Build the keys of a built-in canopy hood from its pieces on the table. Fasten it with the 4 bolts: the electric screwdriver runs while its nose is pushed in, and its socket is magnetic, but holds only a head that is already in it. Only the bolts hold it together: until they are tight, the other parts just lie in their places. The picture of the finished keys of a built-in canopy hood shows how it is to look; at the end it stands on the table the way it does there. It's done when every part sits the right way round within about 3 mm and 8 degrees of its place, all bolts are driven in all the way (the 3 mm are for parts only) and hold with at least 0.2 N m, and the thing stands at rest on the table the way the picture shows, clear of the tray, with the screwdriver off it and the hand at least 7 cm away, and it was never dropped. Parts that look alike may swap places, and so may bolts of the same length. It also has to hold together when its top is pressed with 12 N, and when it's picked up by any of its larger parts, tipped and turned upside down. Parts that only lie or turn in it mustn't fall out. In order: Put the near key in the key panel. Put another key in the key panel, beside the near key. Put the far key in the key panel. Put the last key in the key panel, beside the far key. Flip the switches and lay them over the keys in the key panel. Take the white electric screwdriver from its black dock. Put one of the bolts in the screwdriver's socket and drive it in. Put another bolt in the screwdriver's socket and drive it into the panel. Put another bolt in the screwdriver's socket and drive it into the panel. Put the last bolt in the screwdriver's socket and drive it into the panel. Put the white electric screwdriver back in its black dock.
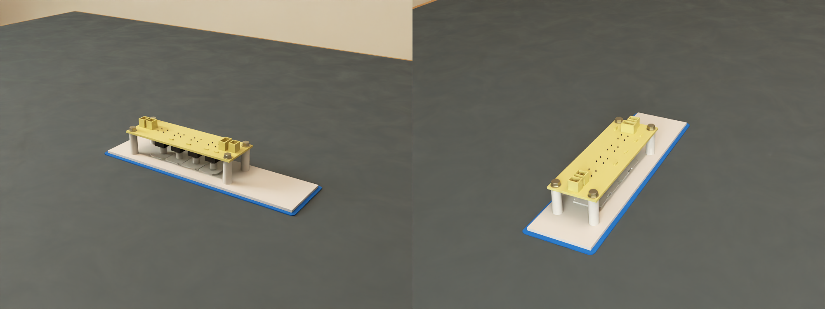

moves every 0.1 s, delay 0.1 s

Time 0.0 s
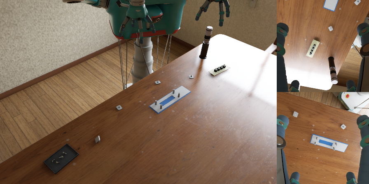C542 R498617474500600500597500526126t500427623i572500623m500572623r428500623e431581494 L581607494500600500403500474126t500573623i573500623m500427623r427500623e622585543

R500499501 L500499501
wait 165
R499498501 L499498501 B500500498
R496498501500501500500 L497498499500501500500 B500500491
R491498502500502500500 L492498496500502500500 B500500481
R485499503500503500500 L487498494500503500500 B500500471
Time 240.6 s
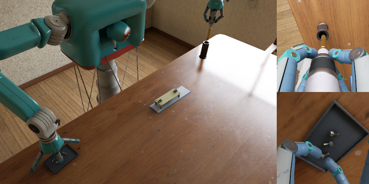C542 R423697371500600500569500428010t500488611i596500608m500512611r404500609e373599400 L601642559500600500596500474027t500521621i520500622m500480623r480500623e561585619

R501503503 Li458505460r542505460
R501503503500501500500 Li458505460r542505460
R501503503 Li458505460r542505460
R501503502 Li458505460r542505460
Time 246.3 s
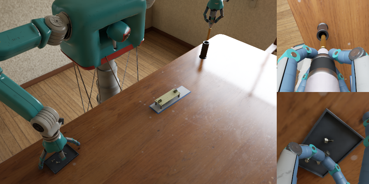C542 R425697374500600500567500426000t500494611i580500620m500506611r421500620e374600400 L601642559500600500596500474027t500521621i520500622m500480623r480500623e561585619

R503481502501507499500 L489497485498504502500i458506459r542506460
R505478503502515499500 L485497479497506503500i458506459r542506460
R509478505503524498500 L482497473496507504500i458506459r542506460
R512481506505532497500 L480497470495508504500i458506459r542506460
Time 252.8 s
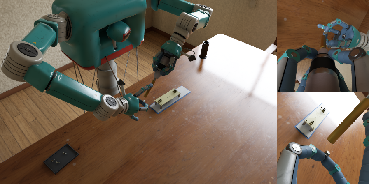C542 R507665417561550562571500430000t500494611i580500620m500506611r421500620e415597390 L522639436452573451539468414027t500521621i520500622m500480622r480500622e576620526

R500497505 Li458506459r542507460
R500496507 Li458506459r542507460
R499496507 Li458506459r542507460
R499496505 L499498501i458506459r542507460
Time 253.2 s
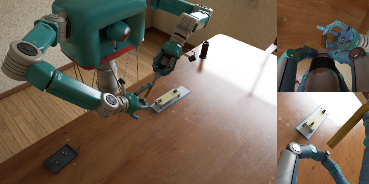C542 R507665419561550562571500430000t500494611i580500620m500506611r421500620e415596390 L522639436452573451539468414027t500521621i520500622m500480622r480500622e576620526

R500496504 Li458506459r542507460
R501496503 Li458506459r542507460
R500496502 Li458506459r542507460
R500496502 Li458506459r542507460
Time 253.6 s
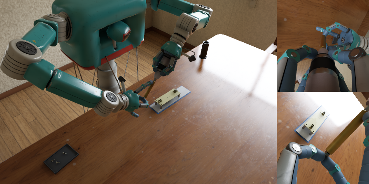C542 R507664420561550562571500430000t500494611i580500620m500506611r421500620e415595390 L522639436452573451539468414027t500521621i520500622m500480622r480500622e576620526

R500496502 Li458506459r542507460
R501497503 Li458506459r542507460
Li458506459r542507460
R501498502 L499499501500500499500i458506459r542507460
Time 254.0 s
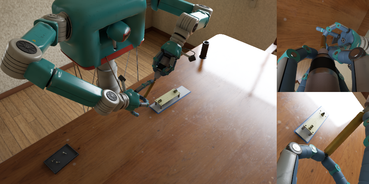C542 R507663420561550562571500430000t500494611i580500620m500507611r421500620e415595390 L522639436452573451539468414027t500521621i520500622m500480622r480500622e576620526

R501498502 L499499500497505496500i458506459r542507460
L499498500493510493500i458506459r542507460
R500497502 L499498500491513491500i458506459r542507460
L499499500490514490500i458506459r542507460
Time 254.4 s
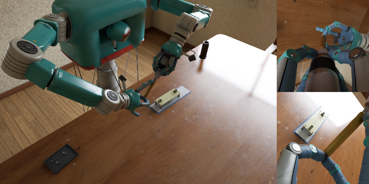C542 R507663421561550562571500430000t500494611i580500620m500507611r421500620e415595390 L522639436452573451531462413027t500521621i520500622m500480622r480500622e576620526

L499499500490514490500i458506459r542507460
L499499500490514490500i458506459r542507460
L498499500490514489500i458506459r542507460
L498499501491514489500i458506459r542507460
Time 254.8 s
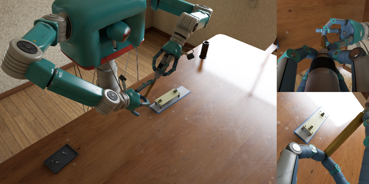C542 R507663421561550562571500430000t500494611i580500620m500507611r421500620e415595390 L522639436452573451507448415027t500521621i520500622m500480622r480500622e576620526

L498499501491514490500i458506459r542507460
L499499500490514490500i458506459r542507460
R500497501 L499499500490514490500i458506459r542507460
L498499500490514490500i458506459r542507460
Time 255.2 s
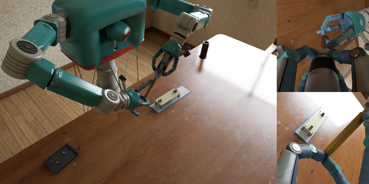C542 R507663421561550562571500430000t500494611i580500620m500507611r421500620e415595390 L522639436453574451481438424027t500521621i520500622m500480622r480500622e575620526

L498499500491513490500i458506459r542507460
L499499500491513490500i458506459r542507460
L499498500490514490500i458506459r542507460
L499498500490514490500i458506459r542507460
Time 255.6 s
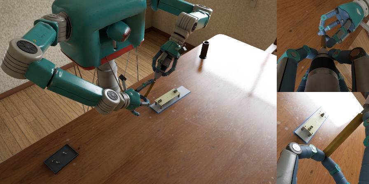C542 R508663421561550562571500430000t500494611i580500620m500507611r421500620e415595390 L522639436454574451458433439027t500521621i520500622m500480622r480500622e575620526

L499498500490514490500i458506459r542507460
L499498501491514490500i458506459r542507460
L499498501491513491500i458506460r542507460
L499498500491513491500i458506459r542507460
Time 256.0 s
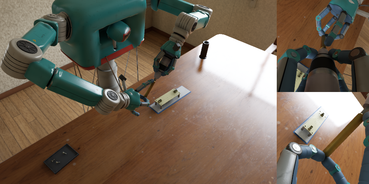C542 R508663421561550562571500430000t500494611i580500620m500507611r421500620e415595390 L522639436454574451437434459027t500521621i520500622m500480622r480500622e575620526

R499498501 L499498500493509494500i458506460r542507460
Li458506460r542507460
R499497501 L499498501499500499500i458506460r542507460
Li458506460r542507460
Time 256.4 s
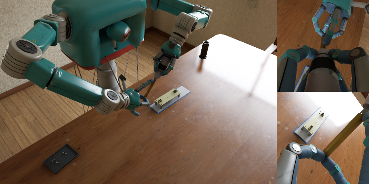C542 R507663421561550562571500430000t500494611i580500620m500507611r421500620e415595390 L522639436454574450427437474027t500521621i520500622m500480622r480500622e575620526

R499498501 Li458506460r542507460
L500499500i458506460r542507461
Li458506460r542507461
Li458506460r542507460
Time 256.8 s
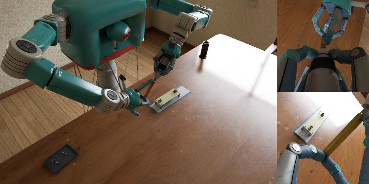C542 R507662421561550562571500430000t500495611i580500620m500507611r421500620e415595390 L522639436455574450427437474027t500521621i520500622m500481622r480500622e575620526

Li458506460r542507460
L500497501i458506460r542507460
Li458506460r542507461
L501495502i458506460r542507461
L502493504i458506460r542507461
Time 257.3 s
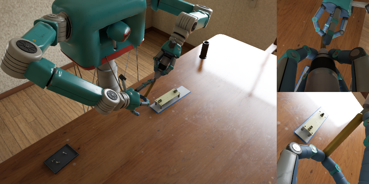C542 R507662421561550562571500430000t500495611i580500620m500507611r421500620e415595390 L522639436454574450427437474027t500521621i520500622m500480622r480500622e575620526

L503492505i458506460r542507460
L503492505i458506460r542507461
L503493504i458506460r542507461
Rm500496498 L502495503i458506460r542507461
